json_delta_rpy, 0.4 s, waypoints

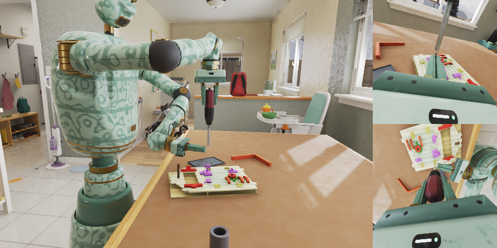R 483 -50 304, 0 0 -100, -96 -26 0, 34. L 460 -44 109, 98 -17 -7, -17 -98 0, 2. Base. Camera 536 -992 410, -15 97 -20, 99 15 0

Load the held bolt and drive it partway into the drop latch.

{"right": {"position": {"x": -0.3, "y": 0.1, "z": 1.3}, "rotation": {"roll": -0.1, "pitch": 0.0, "yaw": 0.0}, "grip": 0.22}, "left": {"position": {"x": 7.1, "y": -1.9, "z": -0.4}, "grip": 0.00}}
